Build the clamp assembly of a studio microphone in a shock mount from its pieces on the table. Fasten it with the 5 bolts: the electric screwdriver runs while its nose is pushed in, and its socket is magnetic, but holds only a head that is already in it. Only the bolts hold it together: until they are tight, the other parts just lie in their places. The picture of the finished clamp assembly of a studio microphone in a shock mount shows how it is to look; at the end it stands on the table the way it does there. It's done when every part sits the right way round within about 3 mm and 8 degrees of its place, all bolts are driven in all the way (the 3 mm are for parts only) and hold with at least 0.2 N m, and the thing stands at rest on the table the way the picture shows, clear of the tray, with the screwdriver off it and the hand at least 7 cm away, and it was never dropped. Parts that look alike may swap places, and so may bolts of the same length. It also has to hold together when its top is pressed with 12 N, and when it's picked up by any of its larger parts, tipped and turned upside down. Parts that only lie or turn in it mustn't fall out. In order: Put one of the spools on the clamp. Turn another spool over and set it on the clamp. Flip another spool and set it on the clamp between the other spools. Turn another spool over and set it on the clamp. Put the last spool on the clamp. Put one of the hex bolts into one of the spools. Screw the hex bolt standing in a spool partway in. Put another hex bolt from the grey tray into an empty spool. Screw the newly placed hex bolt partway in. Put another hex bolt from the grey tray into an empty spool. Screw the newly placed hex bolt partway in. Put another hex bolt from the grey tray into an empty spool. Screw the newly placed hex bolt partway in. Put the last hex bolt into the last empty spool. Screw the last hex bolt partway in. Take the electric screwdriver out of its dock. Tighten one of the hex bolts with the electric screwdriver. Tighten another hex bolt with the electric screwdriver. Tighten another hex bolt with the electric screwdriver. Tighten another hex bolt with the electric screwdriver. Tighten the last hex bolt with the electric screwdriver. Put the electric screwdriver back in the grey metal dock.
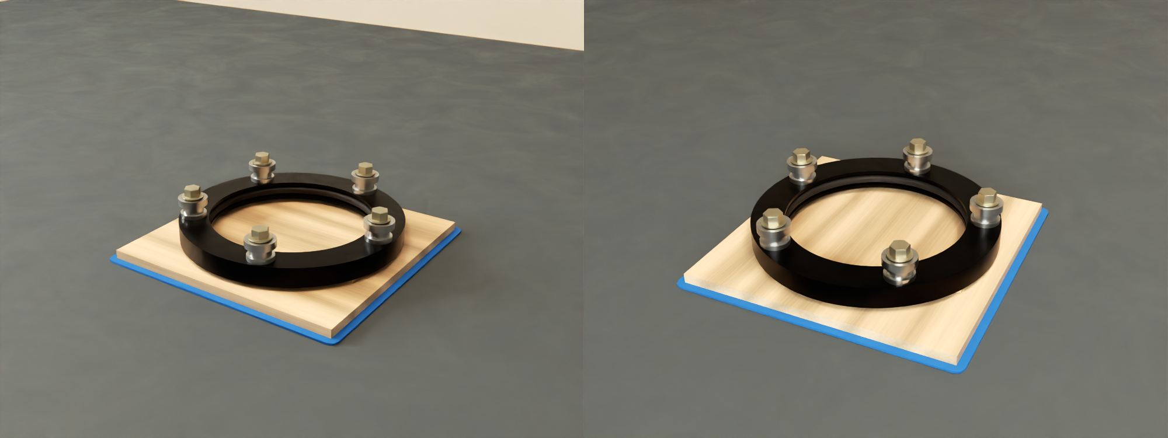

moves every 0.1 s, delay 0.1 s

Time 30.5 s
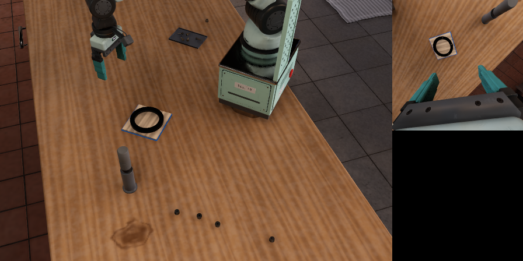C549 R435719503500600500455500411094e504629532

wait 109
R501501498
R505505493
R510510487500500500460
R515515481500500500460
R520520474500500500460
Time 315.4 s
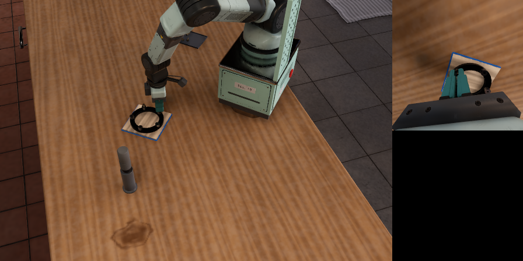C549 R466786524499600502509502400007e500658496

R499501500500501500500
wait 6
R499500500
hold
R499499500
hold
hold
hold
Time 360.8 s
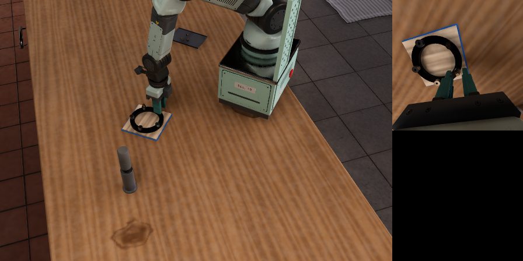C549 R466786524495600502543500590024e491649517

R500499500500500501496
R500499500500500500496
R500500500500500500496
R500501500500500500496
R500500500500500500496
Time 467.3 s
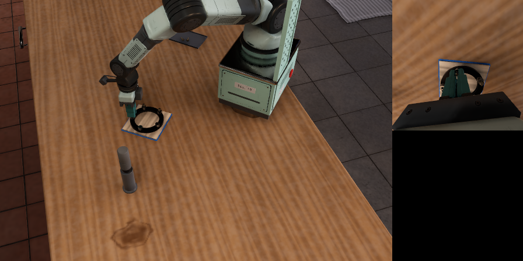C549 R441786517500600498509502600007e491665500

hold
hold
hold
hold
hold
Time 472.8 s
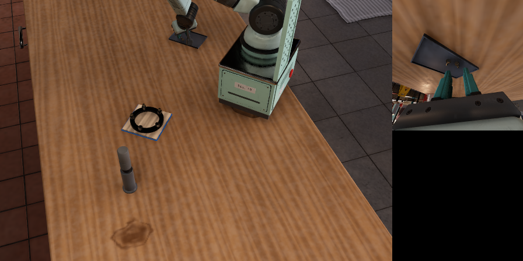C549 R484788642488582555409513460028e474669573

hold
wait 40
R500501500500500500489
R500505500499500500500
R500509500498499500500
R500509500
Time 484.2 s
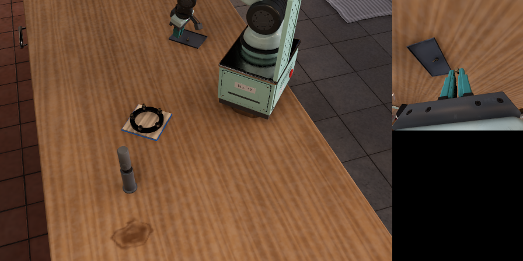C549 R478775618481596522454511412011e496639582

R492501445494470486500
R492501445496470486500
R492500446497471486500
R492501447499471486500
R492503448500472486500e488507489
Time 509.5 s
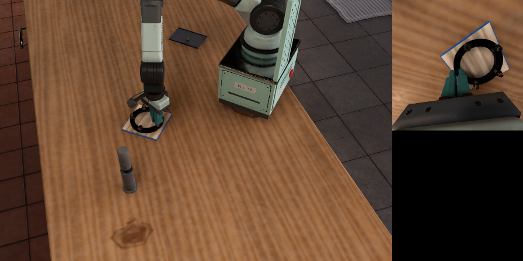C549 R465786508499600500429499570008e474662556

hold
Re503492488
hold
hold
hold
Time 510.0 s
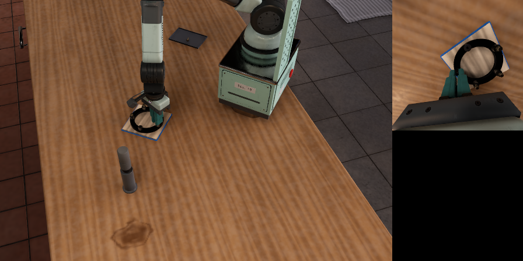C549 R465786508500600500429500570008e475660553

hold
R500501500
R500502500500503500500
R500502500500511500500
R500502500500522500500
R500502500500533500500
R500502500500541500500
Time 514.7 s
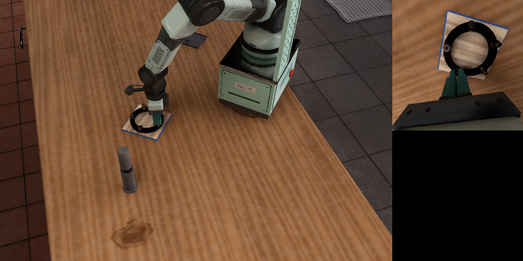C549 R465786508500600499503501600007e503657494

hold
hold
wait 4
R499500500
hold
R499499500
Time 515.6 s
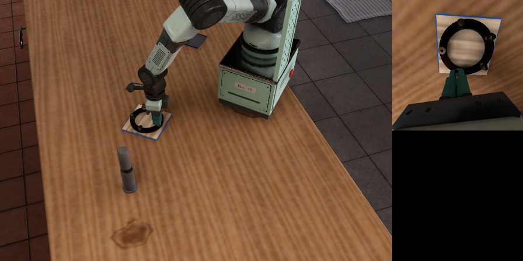C549 R465786508500600500512500599007e504657493

hold
R500498500
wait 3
Re497496506
hold
hold
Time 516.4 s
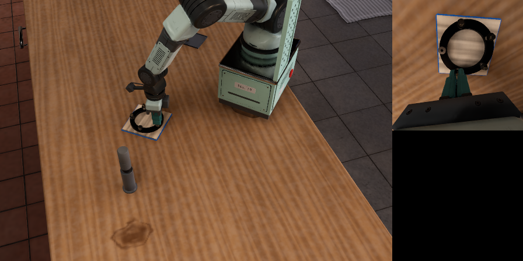C549 R465786508500600500512500599007e503656494

R500500500
hold
hold
R500501500
hold
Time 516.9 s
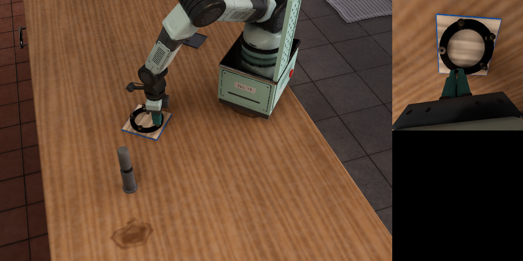C549 R465786508500600500512500599007e503656494

hold
hold
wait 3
Re496498505
hold
hold
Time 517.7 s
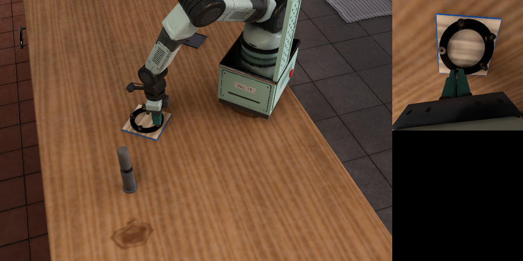C549 R465786508500600500512500599007e502656496

hold
hold
hold
hold
hold
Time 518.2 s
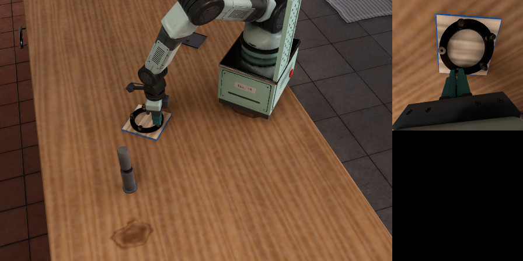C549 R465786508500600500512500599007e502656496

hold
hold
hold
hold
hold
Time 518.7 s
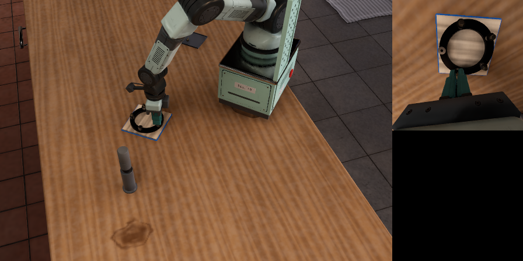C549 R465786508500600500512500599007e502656496

hold
hold
hold
hold
hold
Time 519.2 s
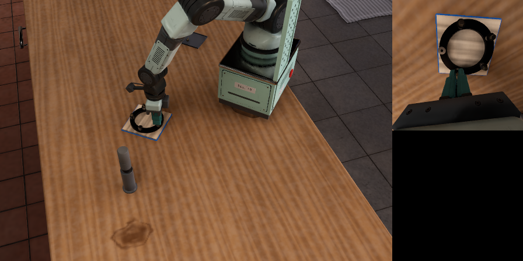C549 R465786508500600500512500599007e502656496

hold
hold
hold
hold
hold
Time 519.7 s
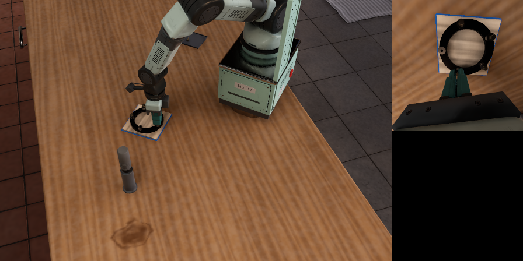C549 R465786508500600500512500599007e502656496

hold
hold
hold
hold
hold
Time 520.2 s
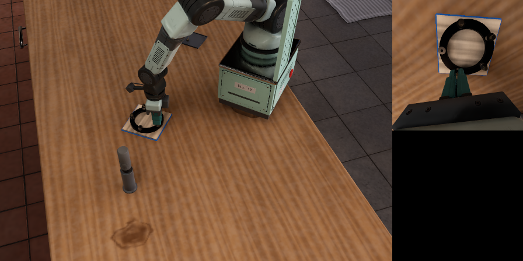C549 R465786508500600500512500599007e502656496

hold
hold
hold
hold
hold
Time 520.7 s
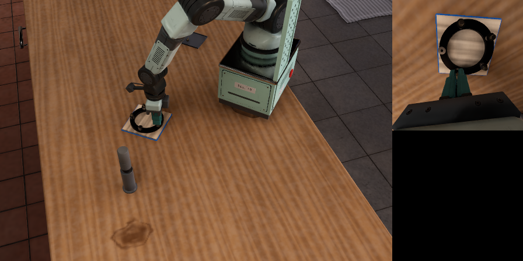C549 R465786508500600500511500599007e502656496

hold
hold
hold
hold
hold
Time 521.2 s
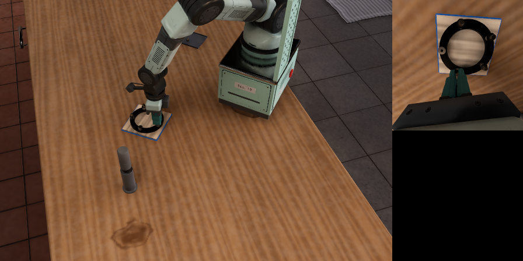C549 R465786508500600500512500599007e502656496

hold
hold
hold
hold
hold
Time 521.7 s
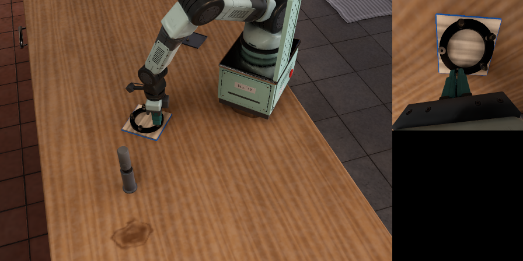C549 R465786508500600500512500599007e502656496

hold
hold
hold
hold
hold
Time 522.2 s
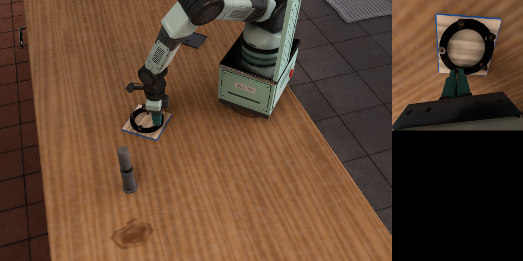C549 R465786508500600500512500599007e502656496

hold
hold
hold
hold
hold
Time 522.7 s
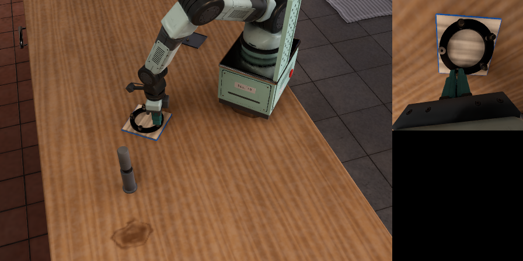C549 R465786508500600500512500599007e502656496

hold
hold
hold
Re497498504
hold
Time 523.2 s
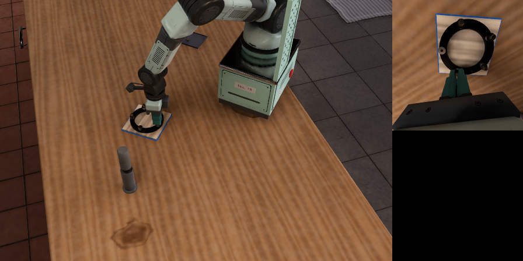C549 R465786508500600500511500599007e501655496

hold
hold
hold
hold
hold
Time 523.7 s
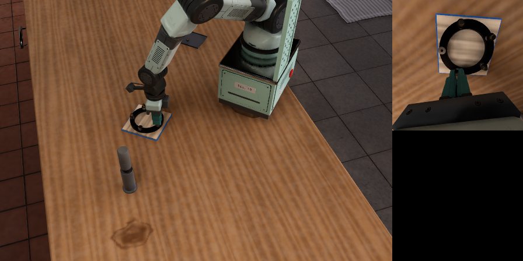C549 R465786508500600500511500599007e501655497

hold
hold
hold
hold
hold
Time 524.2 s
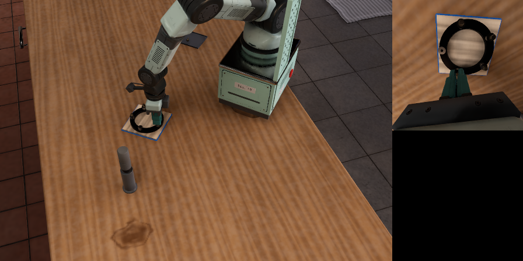C549 R465786508500600500511500599007e501655497

hold
hold
hold
hold
hold
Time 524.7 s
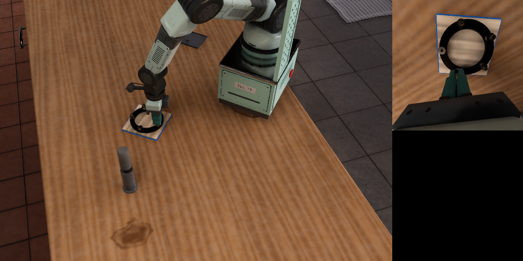C549 R465786508500600500511500599007e501655497

hold
hold
hold
hold
hold
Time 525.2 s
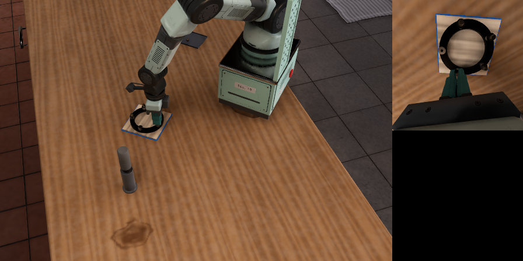C549 R465786508500600500511500599007e501655497

hold
hold
hold
hold
hold
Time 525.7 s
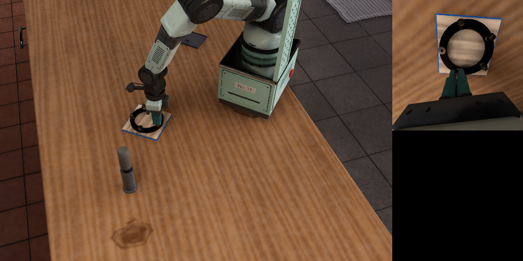C549 R465786508500600500511500599007e501655497

hold
hold
hold
hold
hold
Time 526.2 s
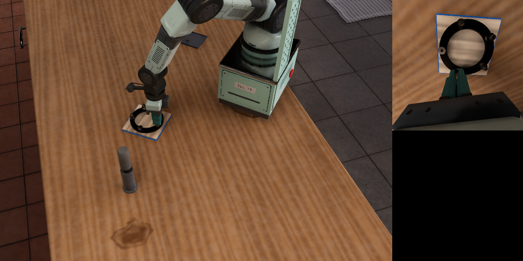C549 R465786508500600500511500599007e501655497

hold
hold
hold
hold
hold
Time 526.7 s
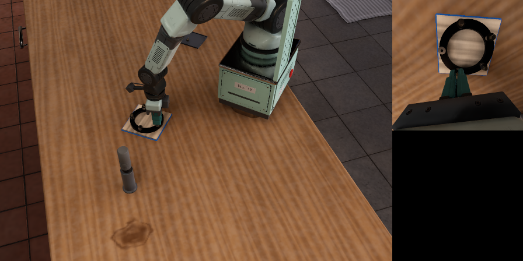C549 R465786508500600500511500599007e501655497

hold
hold
hold
hold
hold
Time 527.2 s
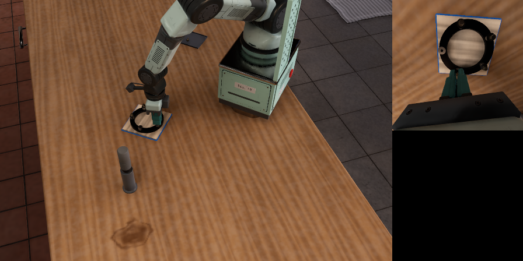C549 R465786508500600500511500599007e501655497

hold
hold
hold
R500499500
hold
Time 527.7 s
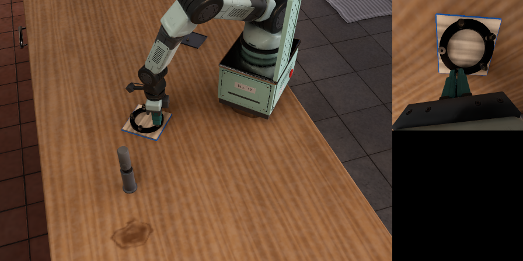C549 R465786508500600500511500599007e501655497

hold
hold
hold
hold
hold
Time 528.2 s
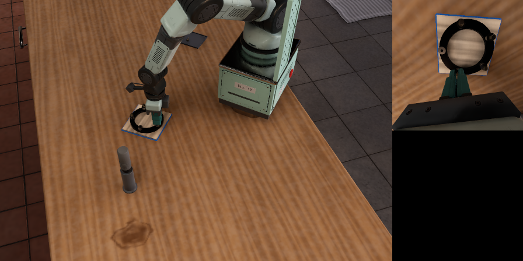C549 R465786508500600500511500599007e501655497

hold
hold
hold
hold
hold
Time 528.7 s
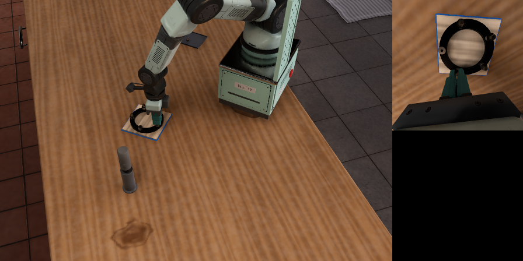C549 R465786508500600500511500599007e501655497

hold
hold
hold
hold
hold
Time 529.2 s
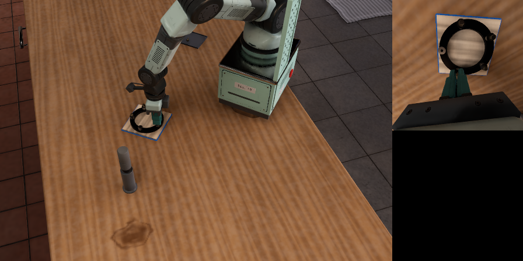C549 R465786508500600500511500599007e501655497

hold
hold
hold
hold
hold
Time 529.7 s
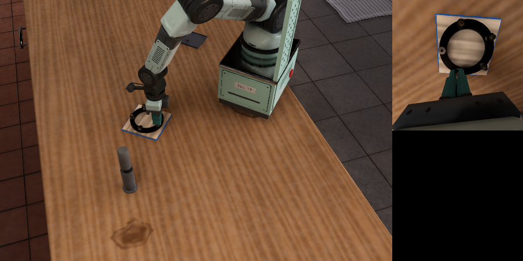C549 R465786508500600500511500599007e501655497

hold
hold
hold
hold
hold
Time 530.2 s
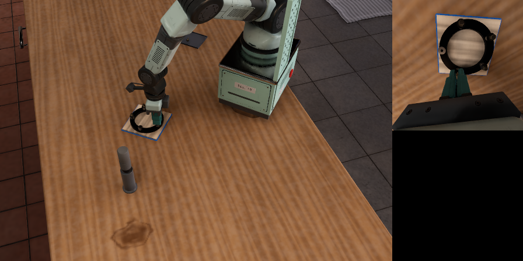C549 R465786508500600500511500599007e501655497

hold
hold
hold
hold
hold
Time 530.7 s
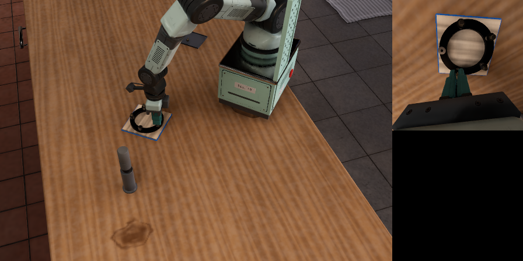C549 R465786508500600500511500599007e501655497

hold
hold
hold
hold
hold
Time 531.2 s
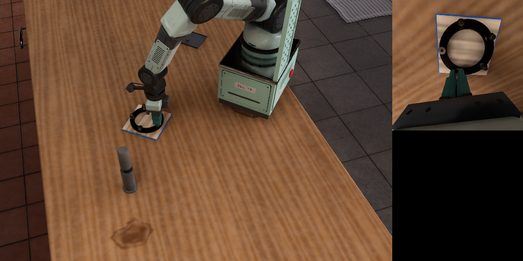C549 R465786508500600500511500599007e501655497

hold
hold
hold
hold
hold
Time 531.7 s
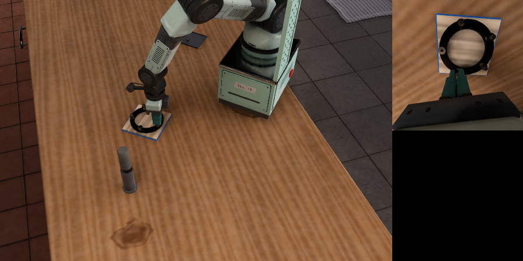C549 R465786508500600500511500599007e501655497

hold
hold
hold
hold
hold
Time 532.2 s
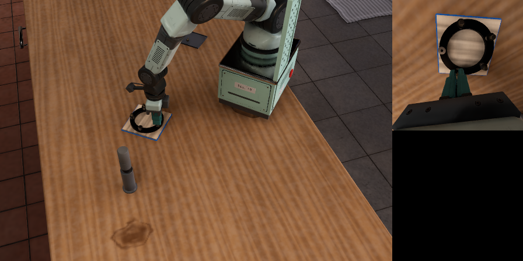C549 R465786508500600500511500599007e501655497

hold
hold
hold
hold
hold
